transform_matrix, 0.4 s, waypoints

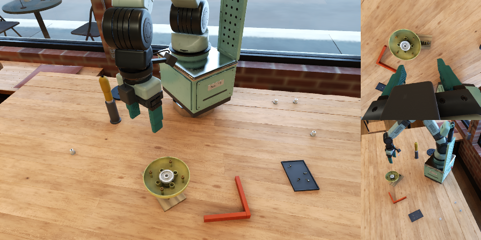R 342 264 283, -1 -1 -100, 28 -96 1, 70. Camera 496 680 667, -39 -63 -67, -83 55 -4
matrix: 0.961 0.276 -0.006 0.342 0.276 -0.961 -0.010 0.264 -0.008 0.008 -1.000 0.283; gripper: 0.070

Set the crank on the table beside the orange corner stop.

matrix: 0.878 0.479 -0.003 0.335 0.479 -0.878 -0.004 0.326 -0.005 0.002 -1.000 0.145
